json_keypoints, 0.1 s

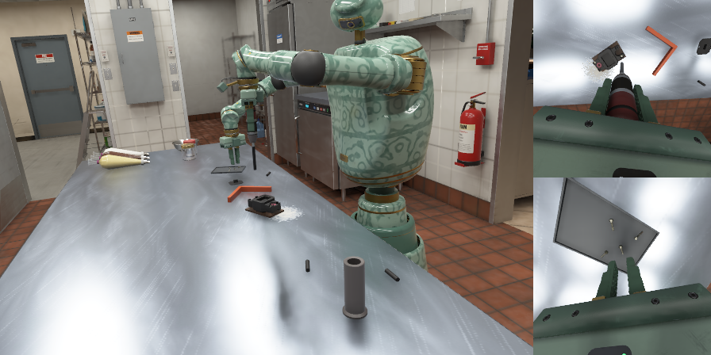R 456 -499 47, -1 2 -100, -96 -29 0, 16. L 485 2 279, 1 -1 -100, -28 -96 0, 34. Base. Camera 785 1241 480, -25 -93 -28, -96 28 -8
{"right": {"points": [457.4, -500.7, 166.7, 473.4, -493.4, 46.6, 439.1, -503.6, 46.8]}, "left": {"points": [483.4, 2.6, 399.5, 477.5, -24.1, 279.6, 492.6, 27.4, 279.4]}, "base": [0.0, 0.0, 0.000]}

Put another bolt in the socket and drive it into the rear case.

{"right": {"points": [456.1, -504.2, 154.4, 473.5, -498.8, 34.3, 437.4, -508.4, 34.5]}, "left": {"points": [483.4, 3.0, 400.3, 478.9, -18.9, 280.4, 491.2, 22.9, 280.2]}}
